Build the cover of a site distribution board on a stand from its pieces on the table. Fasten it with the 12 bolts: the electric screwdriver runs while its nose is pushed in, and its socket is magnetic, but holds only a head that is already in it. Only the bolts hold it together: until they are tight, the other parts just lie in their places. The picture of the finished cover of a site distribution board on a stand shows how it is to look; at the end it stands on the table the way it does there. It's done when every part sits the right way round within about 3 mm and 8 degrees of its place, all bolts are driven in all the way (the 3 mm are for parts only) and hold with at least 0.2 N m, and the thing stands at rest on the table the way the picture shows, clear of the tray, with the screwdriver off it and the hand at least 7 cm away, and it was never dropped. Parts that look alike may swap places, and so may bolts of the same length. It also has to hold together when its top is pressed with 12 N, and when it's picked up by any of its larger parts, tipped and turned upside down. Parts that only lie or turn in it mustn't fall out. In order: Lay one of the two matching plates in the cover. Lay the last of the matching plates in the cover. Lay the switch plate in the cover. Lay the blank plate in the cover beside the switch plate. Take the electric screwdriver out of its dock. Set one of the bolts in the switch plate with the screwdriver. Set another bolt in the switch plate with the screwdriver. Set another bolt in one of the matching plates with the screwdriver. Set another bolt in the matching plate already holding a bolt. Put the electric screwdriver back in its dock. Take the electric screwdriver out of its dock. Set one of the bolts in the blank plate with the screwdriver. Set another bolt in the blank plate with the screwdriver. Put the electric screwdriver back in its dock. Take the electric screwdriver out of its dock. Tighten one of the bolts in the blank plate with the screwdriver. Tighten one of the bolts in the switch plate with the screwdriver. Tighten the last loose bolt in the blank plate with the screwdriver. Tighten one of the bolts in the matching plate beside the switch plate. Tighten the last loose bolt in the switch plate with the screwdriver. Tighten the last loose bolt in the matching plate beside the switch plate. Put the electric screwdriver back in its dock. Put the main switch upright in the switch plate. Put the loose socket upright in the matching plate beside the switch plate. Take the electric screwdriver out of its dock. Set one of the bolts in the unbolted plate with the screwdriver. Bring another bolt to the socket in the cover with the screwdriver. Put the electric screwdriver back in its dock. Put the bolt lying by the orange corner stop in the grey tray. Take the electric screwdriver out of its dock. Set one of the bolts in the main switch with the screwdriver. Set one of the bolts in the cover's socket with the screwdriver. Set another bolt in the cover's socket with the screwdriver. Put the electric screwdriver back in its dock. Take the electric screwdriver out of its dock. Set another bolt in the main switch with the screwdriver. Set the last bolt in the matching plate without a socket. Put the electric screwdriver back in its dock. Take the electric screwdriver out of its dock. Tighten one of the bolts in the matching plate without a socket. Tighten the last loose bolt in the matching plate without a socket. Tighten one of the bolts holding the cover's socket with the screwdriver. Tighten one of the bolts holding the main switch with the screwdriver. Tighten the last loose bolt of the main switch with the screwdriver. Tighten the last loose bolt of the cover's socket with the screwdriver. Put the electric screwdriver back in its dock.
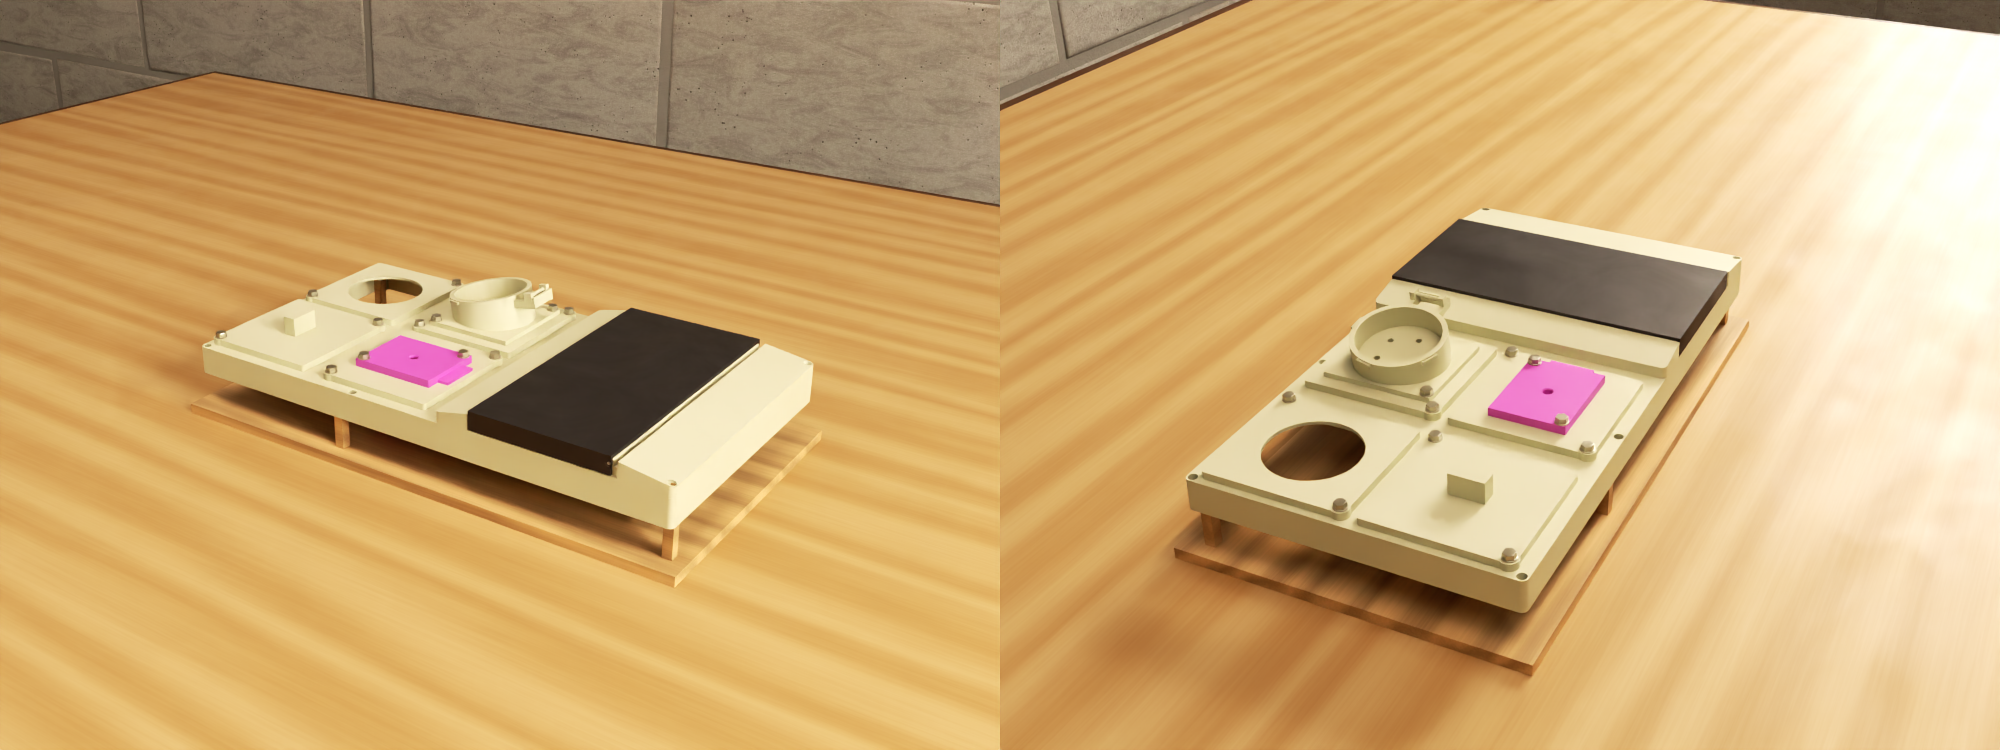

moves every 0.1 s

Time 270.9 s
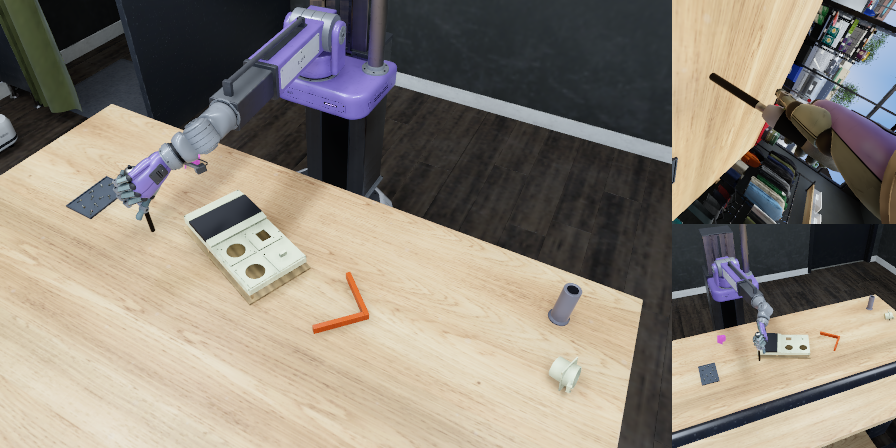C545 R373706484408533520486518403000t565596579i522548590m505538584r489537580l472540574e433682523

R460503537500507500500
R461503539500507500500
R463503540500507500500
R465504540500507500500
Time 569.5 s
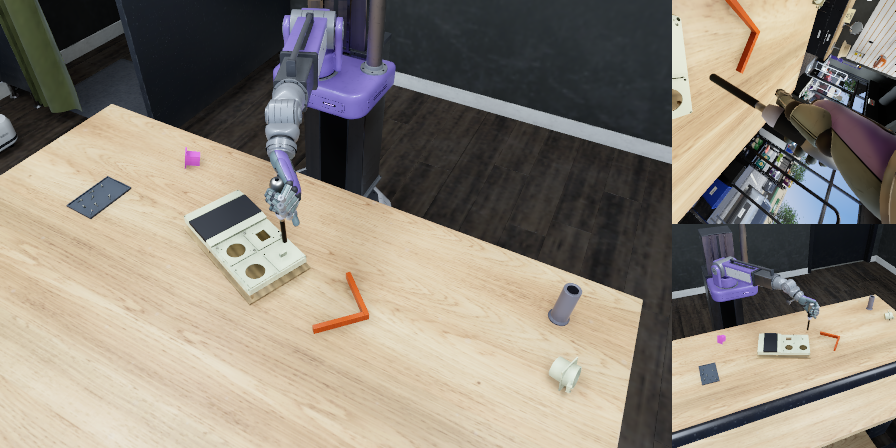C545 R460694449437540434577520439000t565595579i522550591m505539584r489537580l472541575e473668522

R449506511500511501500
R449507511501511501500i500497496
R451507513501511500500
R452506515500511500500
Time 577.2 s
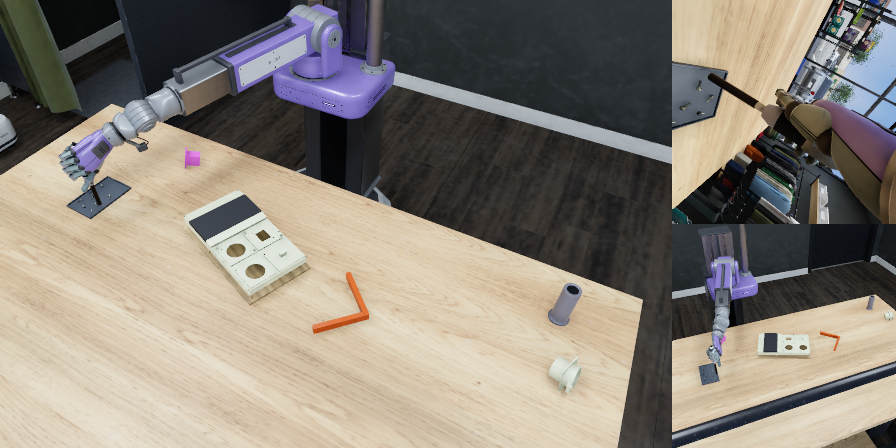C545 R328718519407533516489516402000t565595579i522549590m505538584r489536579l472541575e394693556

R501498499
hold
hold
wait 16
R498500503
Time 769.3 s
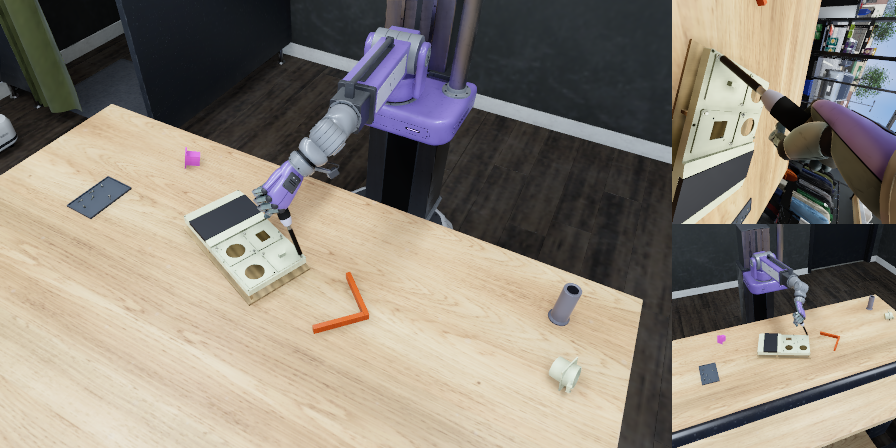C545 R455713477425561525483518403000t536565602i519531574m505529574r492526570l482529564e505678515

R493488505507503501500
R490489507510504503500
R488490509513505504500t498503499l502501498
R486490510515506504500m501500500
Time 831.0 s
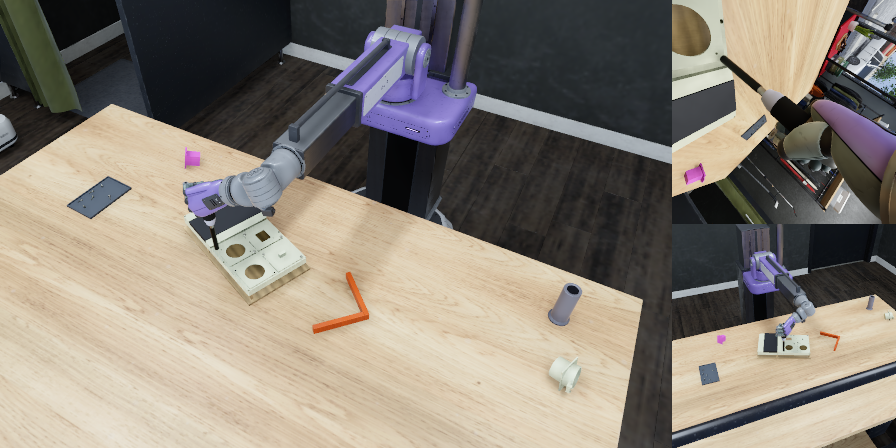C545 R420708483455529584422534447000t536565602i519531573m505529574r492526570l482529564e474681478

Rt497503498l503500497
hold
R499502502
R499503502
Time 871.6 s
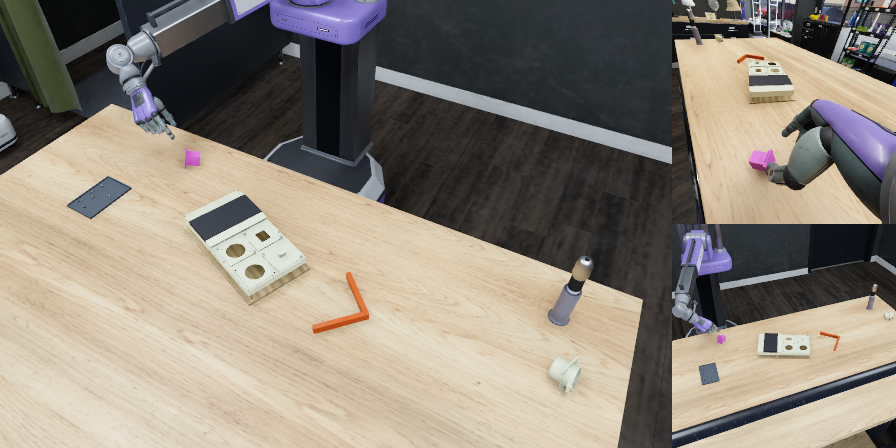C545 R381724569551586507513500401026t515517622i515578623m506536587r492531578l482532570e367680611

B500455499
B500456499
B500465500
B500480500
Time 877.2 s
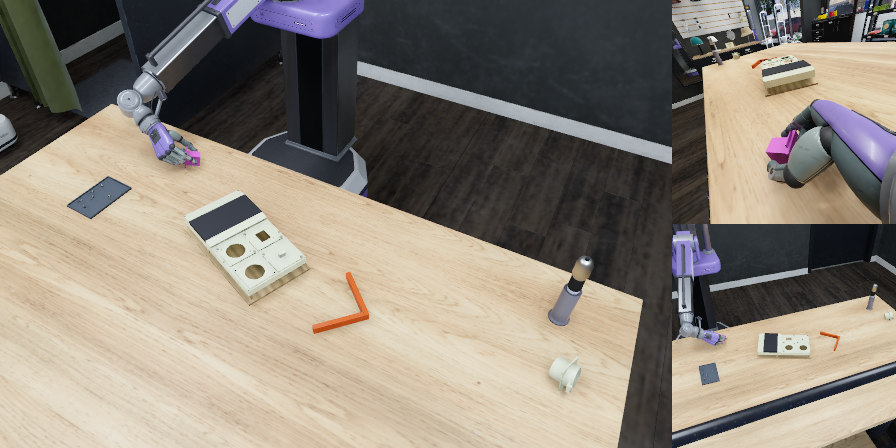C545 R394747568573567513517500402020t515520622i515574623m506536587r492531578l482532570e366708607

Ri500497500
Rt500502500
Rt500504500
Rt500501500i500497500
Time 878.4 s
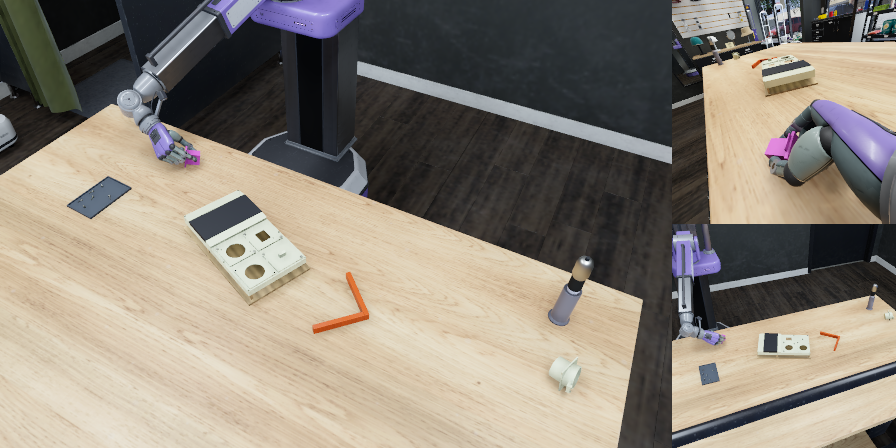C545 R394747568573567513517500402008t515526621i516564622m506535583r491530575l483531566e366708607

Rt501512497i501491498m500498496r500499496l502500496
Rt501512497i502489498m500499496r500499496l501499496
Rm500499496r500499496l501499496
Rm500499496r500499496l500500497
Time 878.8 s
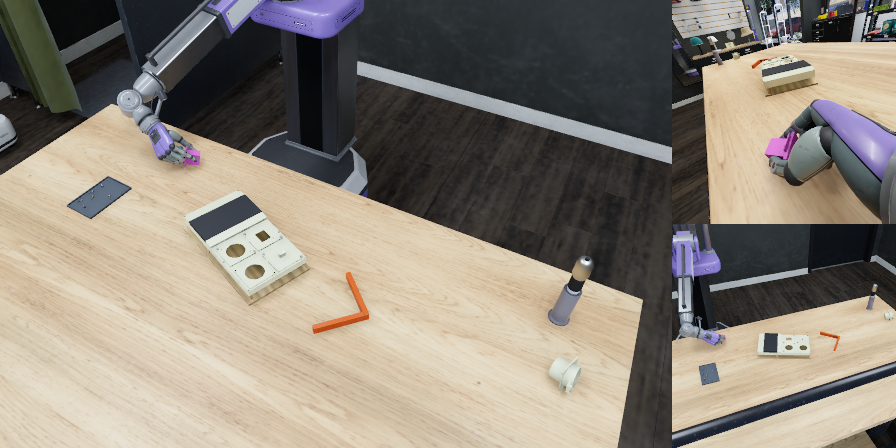C545 R394747568573567513517500402007t515526621i516563622m507533578r492529571l484530561e366708607

Rt501513496i501490498m500499496r500499496l500500498
Rm500499496r500499496l500500498
Ri501491498m500500496r500500496l500501498
hold
Rm500500497r500500497
R500498501m500500498r500500497
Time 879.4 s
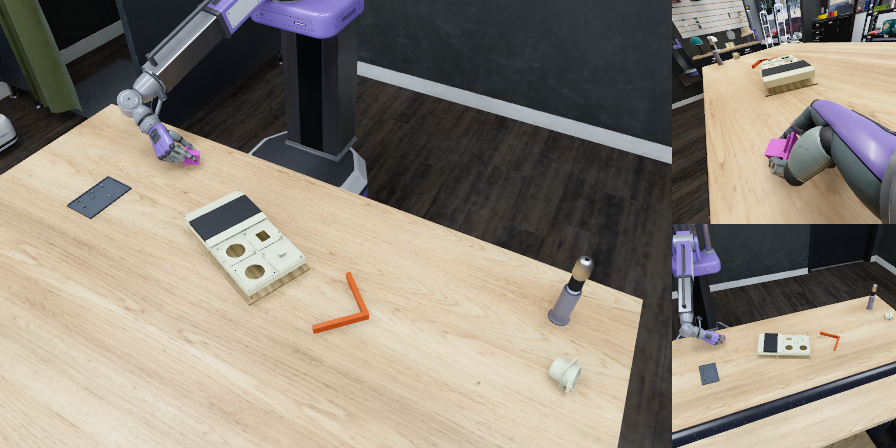C545 R394747568573567513517500402007t515526622i516563622m507532571r492528565l483531557e366708607

R500497500
R500494500
R500492501r500501498
R500492501
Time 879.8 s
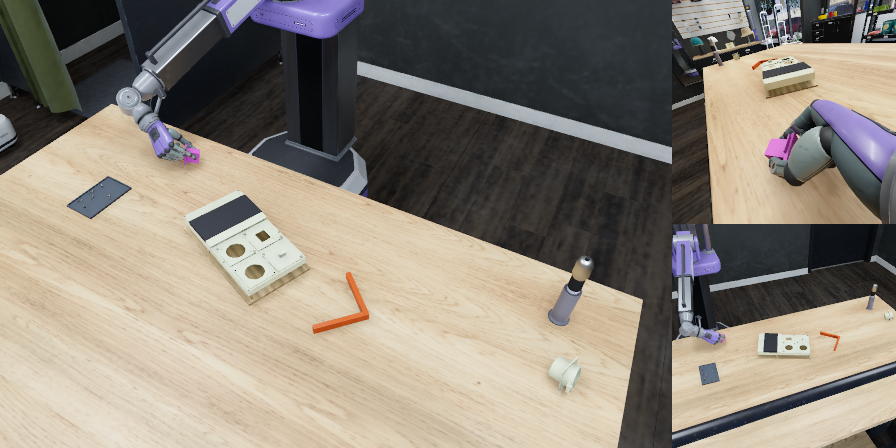C545 R394745568573567513517500402007t515526622i516563622m507532570r492529564l483531556e366707607

R499493501
R499495500
hold
Rt502513496
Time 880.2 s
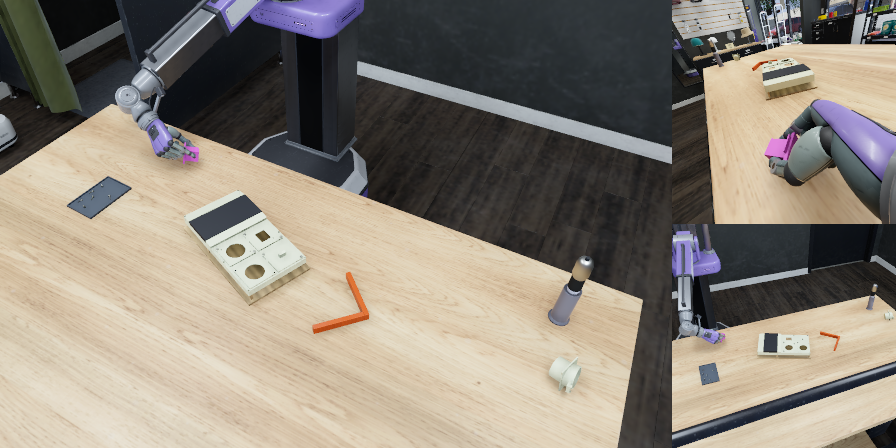C545 R394744567573567513517500402007t515526622i516563622m507532570r492529564l483531556e365705607

hold
Rt502514496
R500498501
R500494502
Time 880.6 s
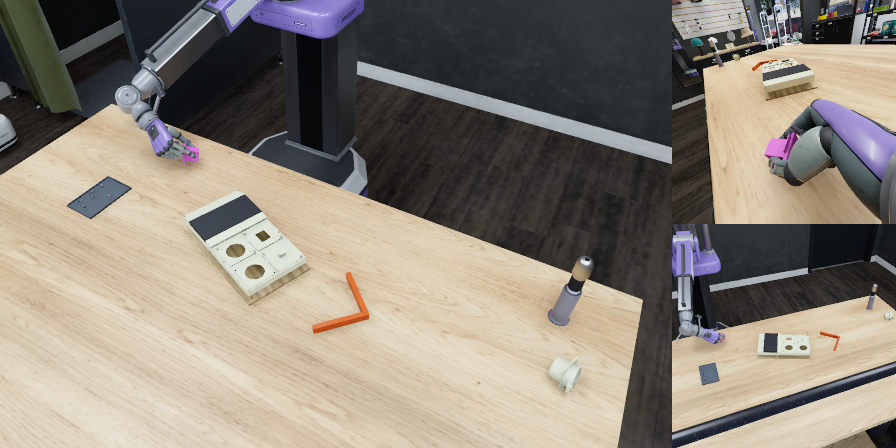C545 R394744567573567513517500402007t516526622i516563622m507532570r492529564l483531556e365705607

R499490502
R498487502498498502500
R499486501496496503500
R499486501494494505500
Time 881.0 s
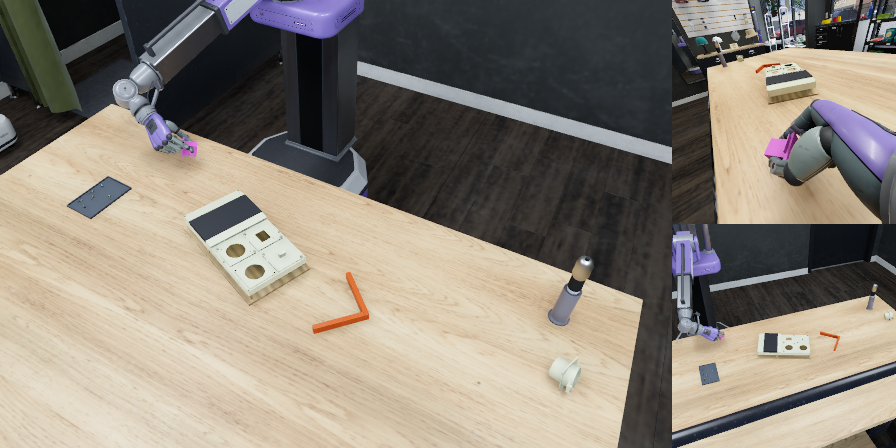C545 R393739568570570513521496402007t516526622i516563622m507532570r492529564l483531556e365701607

R499487502492492507500
R500491502491490508500
R500495502489488509500
R500497501488488510500
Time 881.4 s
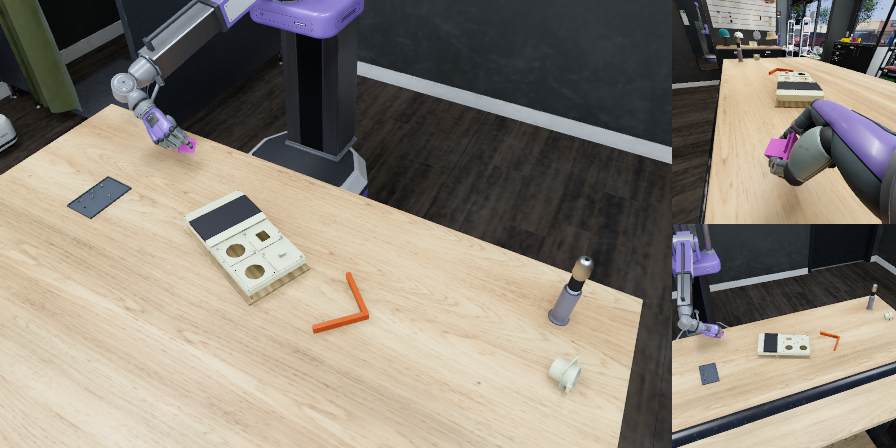C545 R393736568559580511537486408007t516526622i516563622m507532570r492529564l483531556e366696606

R500498502489488510500
R500498502489488510500
R500498502489488510500
R500498502489488509500
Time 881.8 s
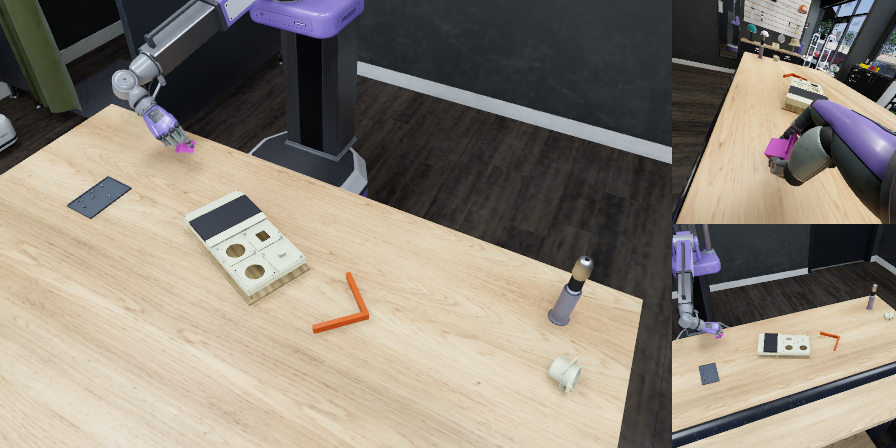C545 R392736568544589506555478419007t516526622i516563622m507532570r492529564l483531556e367693605

R500498502488488509500
R500498502488488510500
R501498502489488510500
R500498502489488510500
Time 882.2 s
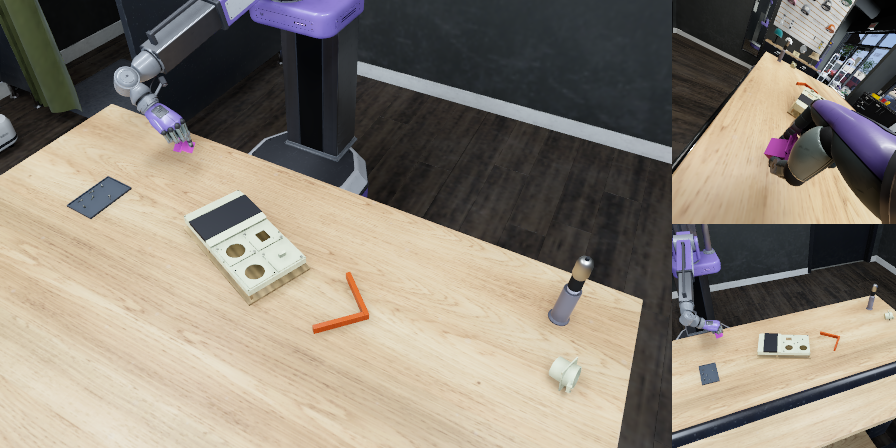C545 R392736568531595497571475435007t516526622i516563622m507532570r492529564l483531556e369691605

R500498502489488510500
R500499503489488510500i501492498
R500499503489488510500
R500499503488487510500
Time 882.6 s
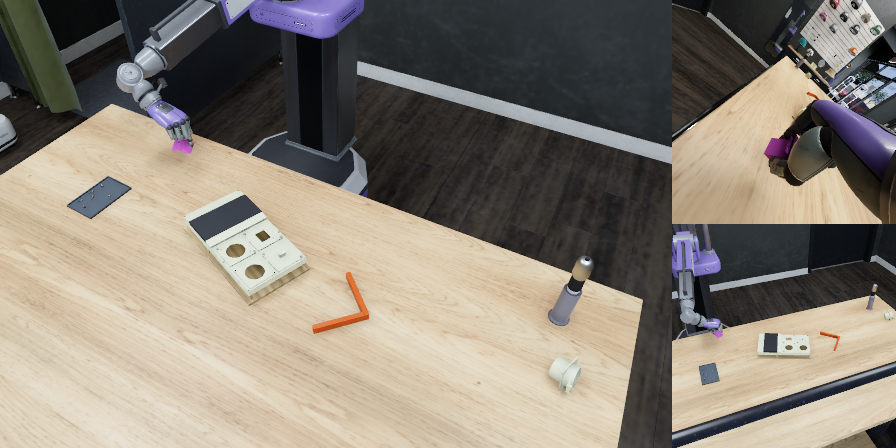C545 R391736569518597485585477453007t516526622i516563622m507532570r492529564l483531556e371688606

R500499503488487510500
R500499503489488510500
R499499503489488509500
R499500502489488509500
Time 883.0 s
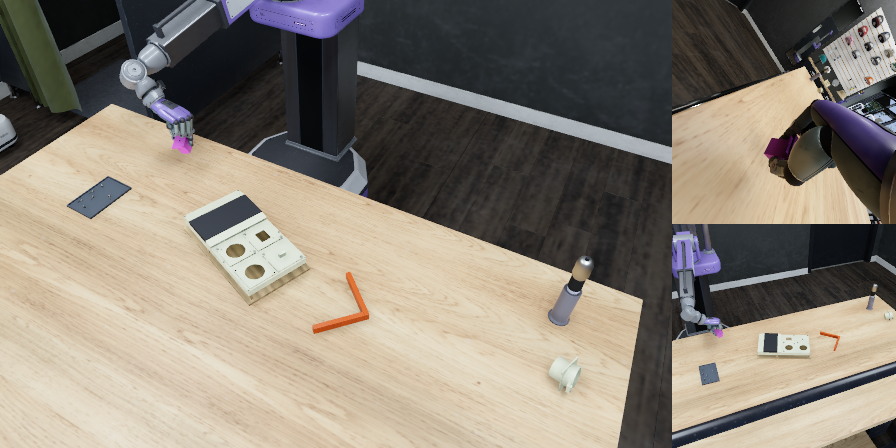C545 R391736569508595470595483473007t516526622i516563622m507532570r492529564l483531556e374687607

R499500502489488510500
R500500503489489510500
R499502503489489509500
R499509503491490508500
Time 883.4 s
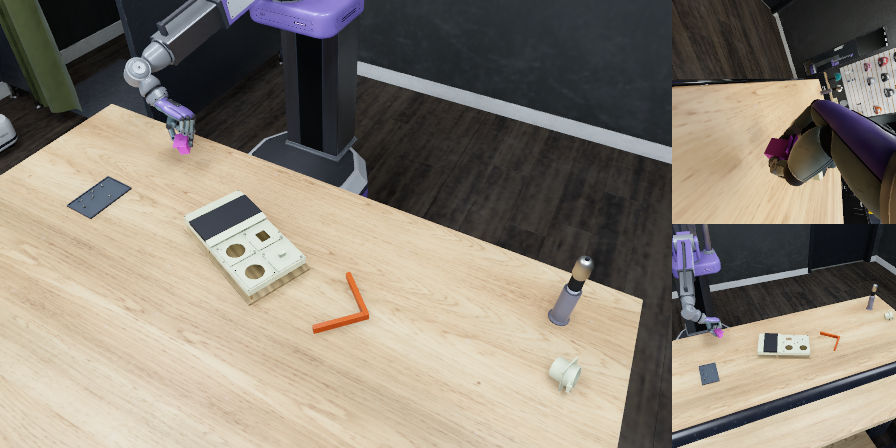C545 R390737569502590456599494492007t516526622i516563622m507532570r492529564l483531556e376686610

R498514503493493506500
R498517502495495504500
R498517502497497503500
R499515502
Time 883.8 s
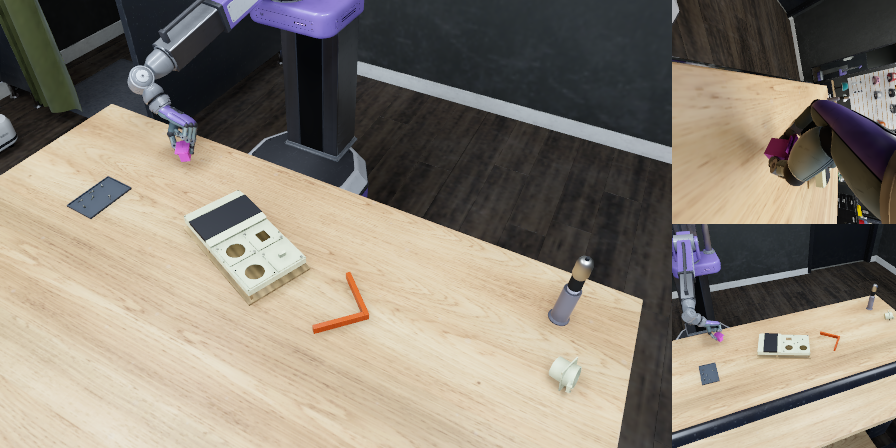C545 R389745570500587450600499498007t516526622i516563622m507532570r492529564l483531556e376692611

R499511501
hold
hold
hold
Rt502515495
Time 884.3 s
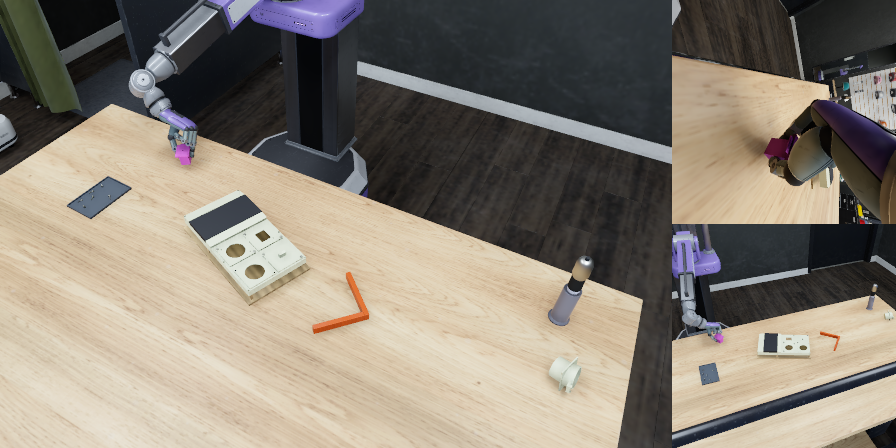C545 R389747570499587451600500498007t516526622i516563622m507532570r492529564l483531556e376695611

R500499501499500500500
Rt501514496
Rt501513496
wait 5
R501500501499500500500
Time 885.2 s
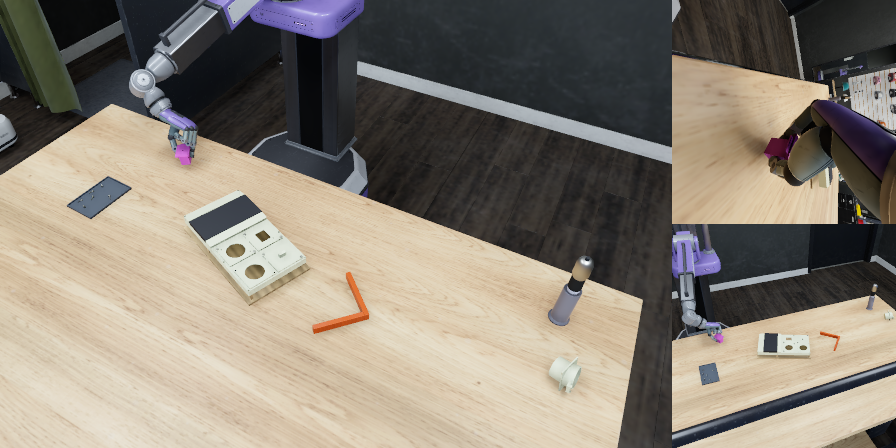C545 R389747570499587450600500498007t516526621i516563622m507532570r492529564l483531556e376695611

R501500502498501501500
R501501502497502502500
R502502502496503502500
R502502502496503502500
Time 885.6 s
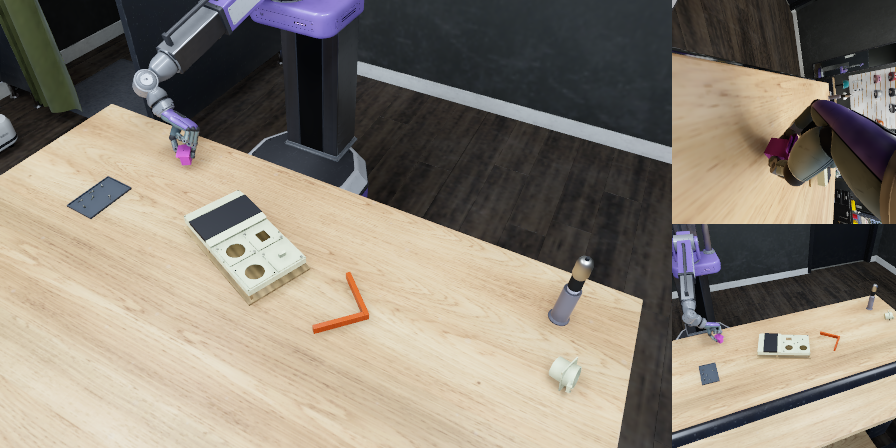C545 R390748570496584447600501495007t516526621i516563622m507532570r492529564l483531556e378696614

R502501502496503502500
hold
hold
hold
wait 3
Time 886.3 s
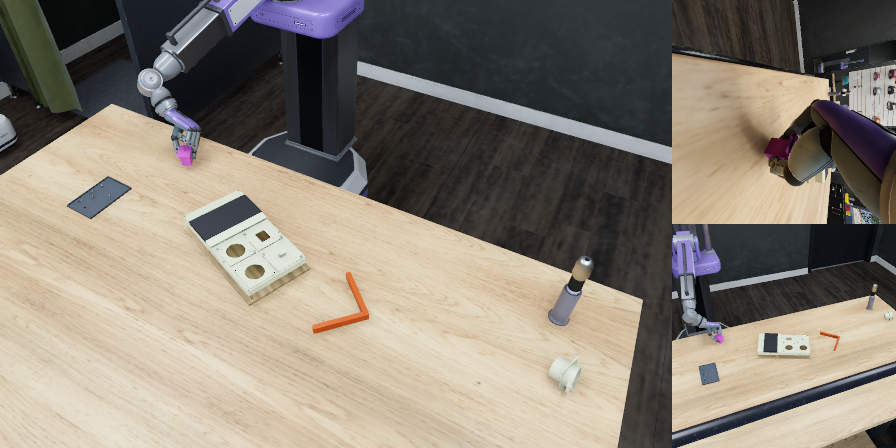C545 R390748570493583444600503493007t516526621i516563622m507532570r492529564l483531556e380697616

R500501500t500514496
R500502500
R500502501
Rt501513496
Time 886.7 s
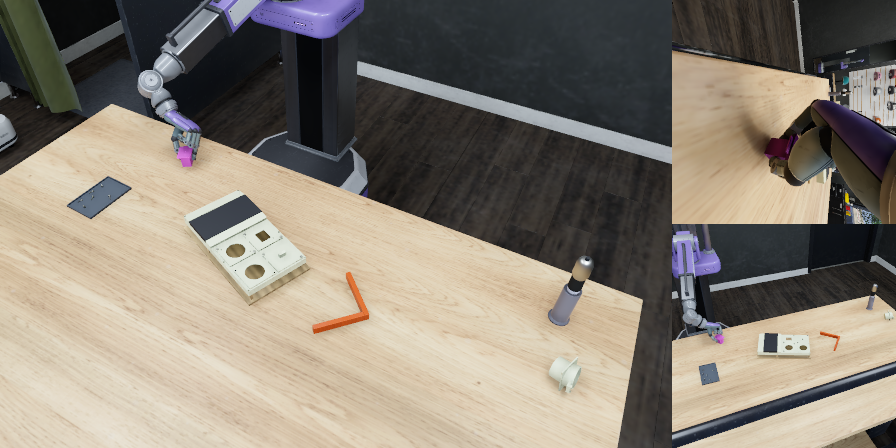C545 R390749570494583444600503493007t515526621i516563622m507532570r492529564l483531556e380697616

R500501501
R500501501
R500501501t501514496
R500501501
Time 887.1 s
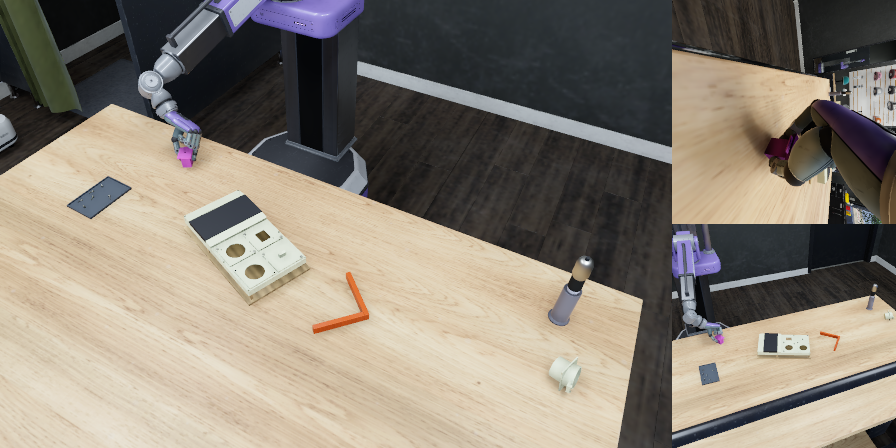C545 R390750570493583444600503493007t515526621i516563622m507532570r492529564l483531556e380698616

R500502501
R500499501t502513496
hold
hold
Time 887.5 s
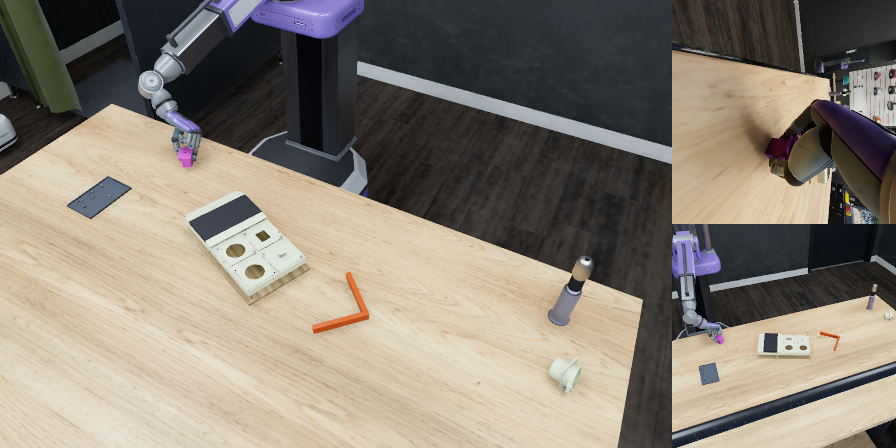C545 R390750570493583444600503493007t515526621i516564622m507532570r492529564l483531556e380698616

Rt502514496
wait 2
Rt502511497i501493499r500500499
Rt500504499i500497500
Rt500499500i500501500r499500500l499500500
Rr499500500l500500499
Ri500501500r500500499l501500500
Rt500499500i500501500r501500500l501500500
Rt500497500i499503500
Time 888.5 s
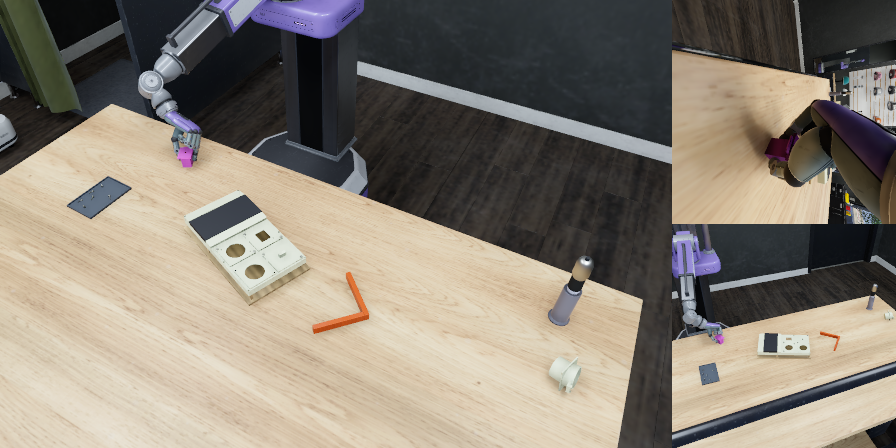C545 R390750570493583444600503493010t515524622i516565623m507532570r492529564l483531556e380698616

Rt500493500i499508500m500500503r500500503l500499504
Rt500491500i499512500m500499507r499501507l500500505
Rt500490500i500513500m500502510r499501505l500500509
Ri500509500m500502506r500500503l500500505
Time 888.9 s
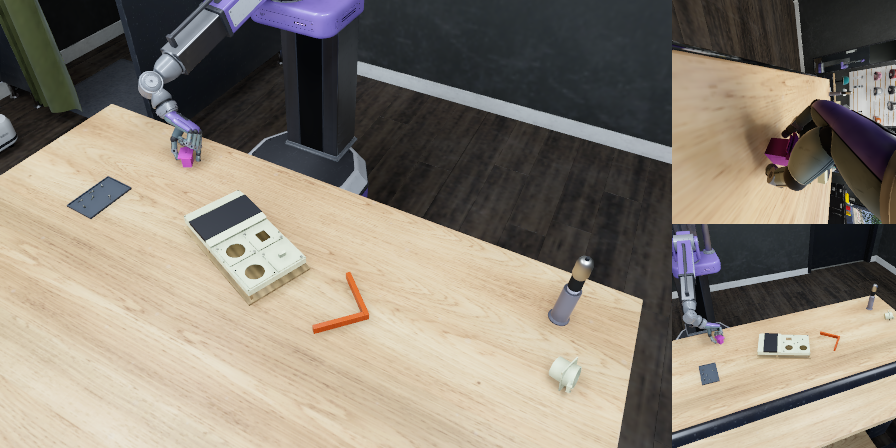C545 R390750570493583444600503493027t515514622i515579623m507533579r492530571l483531563e380698616

Rm500501504r500501503l499501508
Rt500500501i500502500m500501503r500501503
Rm500501503r500501503l500501505
Rt500501500m500502504r499501503
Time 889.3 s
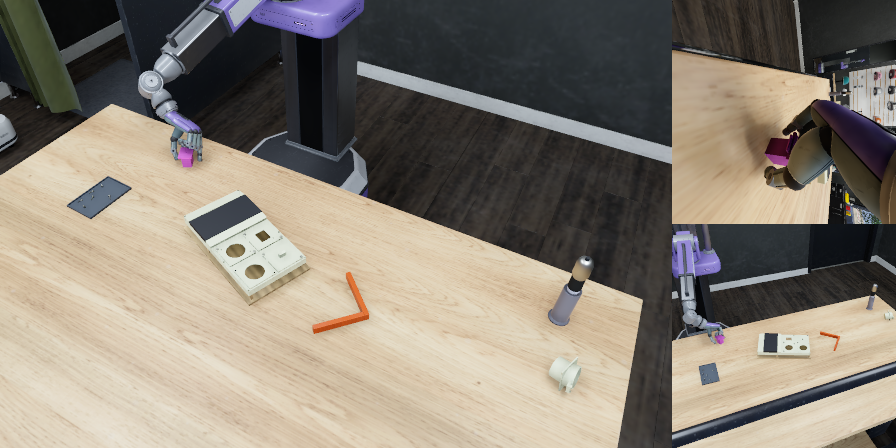C545 R390750570494583444600503493031t515512622i515582623m507534582r492531575l482531569e380698616

Rm499502504r499501503l501501502
Rm499502505
Rm499503505r500500501
hold
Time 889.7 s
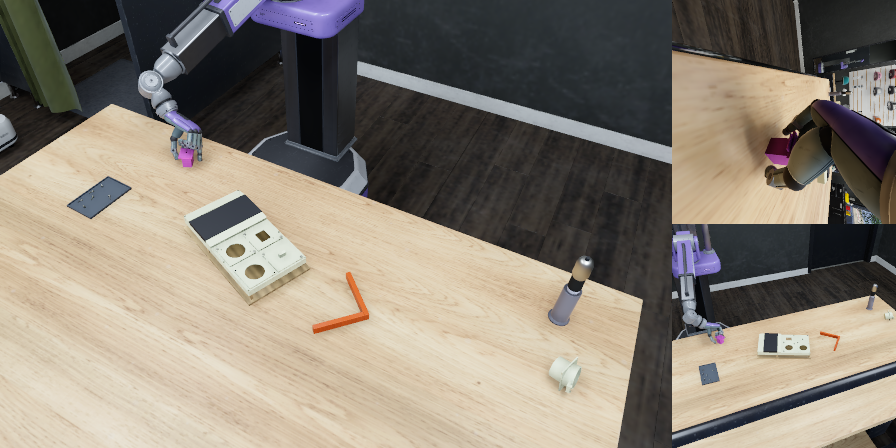C545 R390750570494583444600503493032t515513622i515582623m506536586r491532578l482532570e380698616

Rm500502504
Rm500502504
hold
R500498502
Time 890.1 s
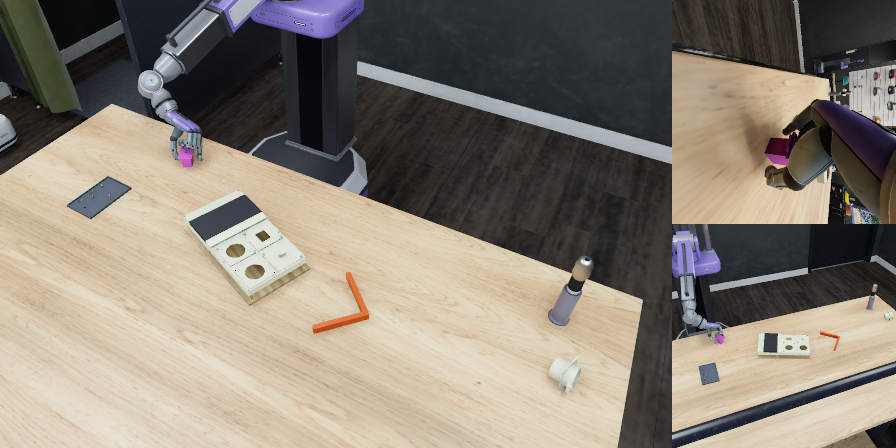C545 R390750570494583444600503493032t515513622i515582623m506537587r491532578l482532570e380698616

R500493505
R501486509
R502480513m500499498
R502480514
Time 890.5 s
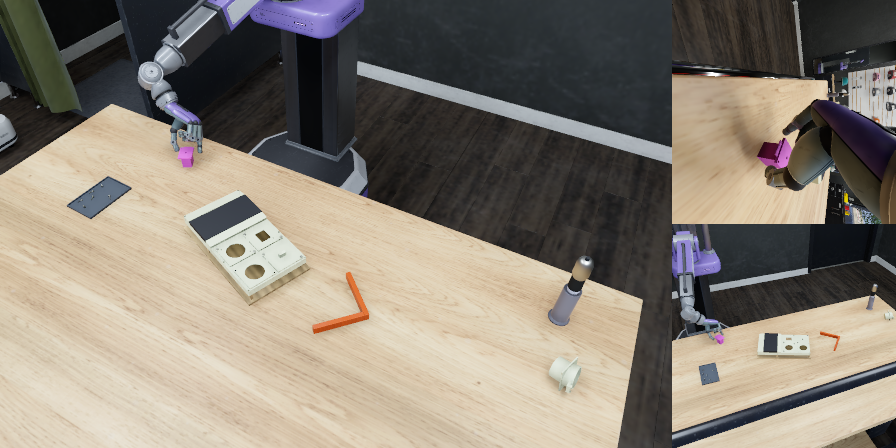C545 R391744574493583444600503493032t515513622i515582623m506538589r491532578l482532570e381694620

R502485511m500498497
R501492506
R501496503
hold
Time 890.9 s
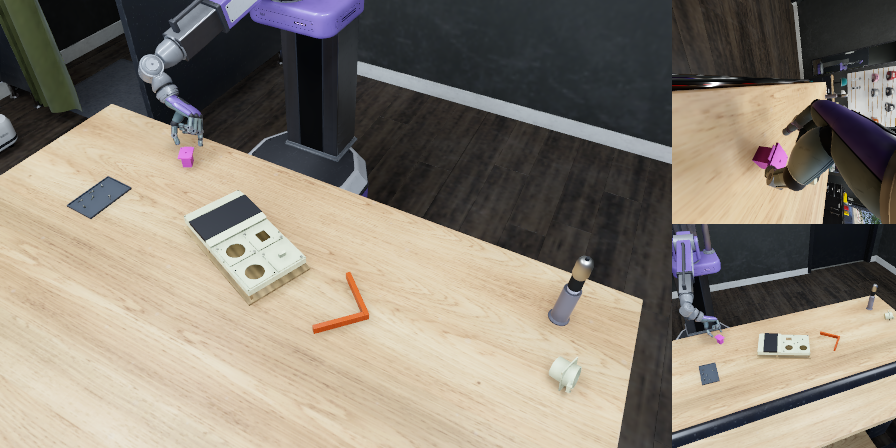C545 R391741576493583444600503493032t515513622i515582623m506536587r491532578l482532570e382690623

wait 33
Ri500501500
Rt500496501i501505500m500504505
Rt500488501i501513498m499516523
Rt500482500i504516497m498544534
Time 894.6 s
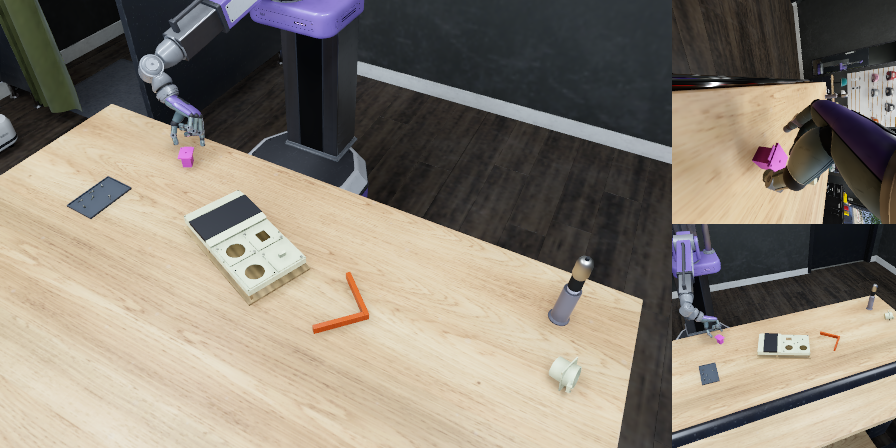C545 R391741576493583444600503493049t515505623i516591622m505546603r491532578l482532570e382690623

Rt500482499i507516496m500555528
Rm501544512
Ri504505498m502526501
Ri502501500m501514499
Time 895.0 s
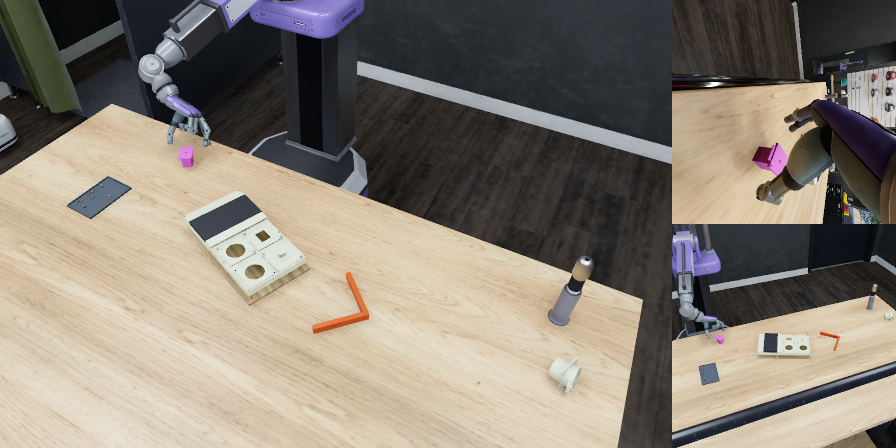C545 R391741576493583444600503493093t515490622i523604619m506600623r491532578l482532570e382690623

hold
hold
R499495500
R500489500
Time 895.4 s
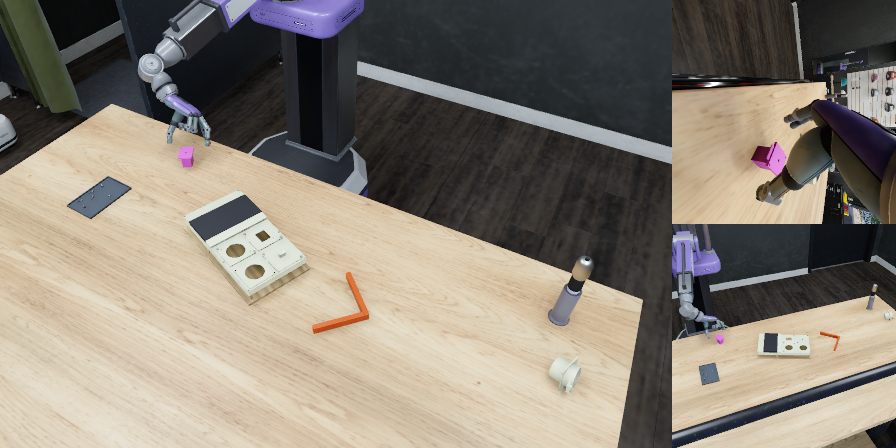C545 R391740576493583444600503493093t515490622i524603619m506605623r491532578l482532570e382689622

R500481499
R501475498500501500500t500501500
R500472498500504499500
R499473499499506498500m500499500
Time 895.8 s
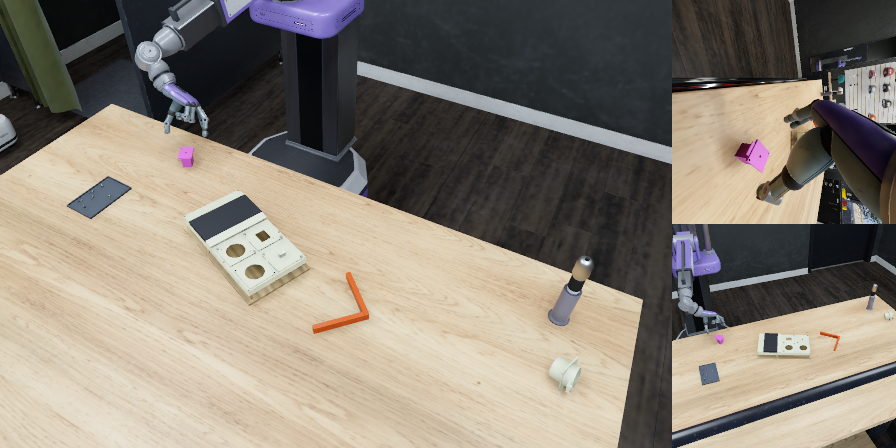C545 R391729575492583444599502489093t515491622i524603619m506605623r491532578l482532570e382682622

R499479500499510497500i500499500
R500485500499513496500t500502500m500498500
R501492500499516495500t500504501m500498501
R501497500499518494500t500509502i500497501m500495501r500499497l501500498
